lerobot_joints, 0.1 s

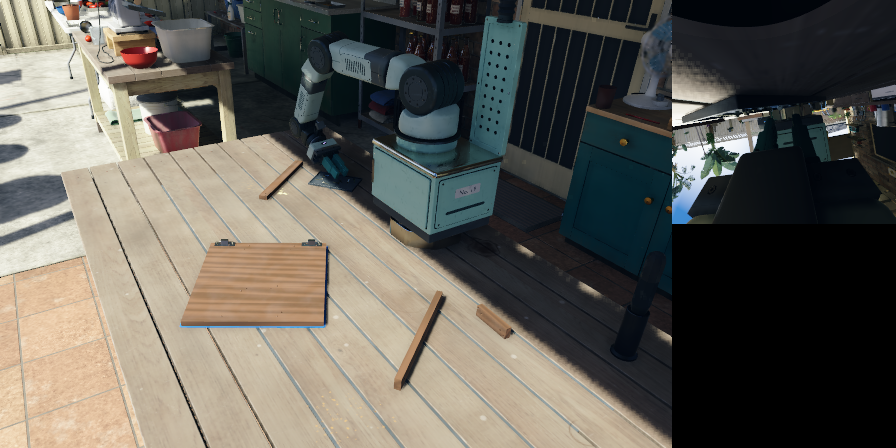R joints 77 81 -8 72 8 92 -5, 49 -376 35, -11 89 -44, -99 -12 0, 24. Camera 830 963 729, -43 -75 -49, -87 50 0
{"j1.pos": 77.4, "j2.pos": 80.9, "j3.pos": -8.2, "j4.pos": 71.9, "j5.pos": 7.7, "j6.pos": 92.0, "j7.pos": -5.1, "grip.pos": 26}

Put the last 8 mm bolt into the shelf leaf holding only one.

{"j1.pos": 77.3, "j2.pos": 81.3, "j3.pos": -8.2, "j4.pos": 71.7, "j5.pos": 7.8, "j6.pos": 91.6, "j7.pos": -5.0, "grip.pos": 26}
